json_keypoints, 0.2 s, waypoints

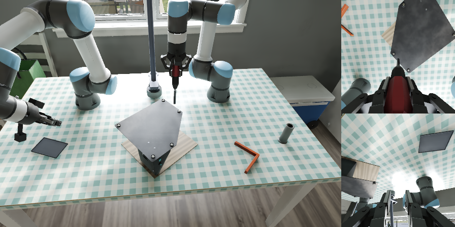R 529 -400 1052, -50 28 -82, -50 -87 0, 29. L 328 98 1124, -1 0 -100, -6 -100 1, 33. Camera 1165 -7 1638, -74 7 -67, 9 100 1
{"right": {"points": [589.0, -434.1, 1150.6, 541.2, -378.8, 1052.2, 516.7, -421.7, 1052.5]}, "left": {"points": [328.6, 99.0, 1244.3, 326.0, 72.0, 1124.4, 329.1, 124.9, 1124.1]}}

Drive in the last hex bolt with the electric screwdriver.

{"right": {"points": [589.2, -433.9, 1150.8, 541.3, -378.7, 1052.5, 516.8, -421.6, 1052.7]}, "left": {"points": [347.6, 111.5, 1248.2, 346.5, 102.3, 1128.2, 347.7, 122.2, 1128.3]}}
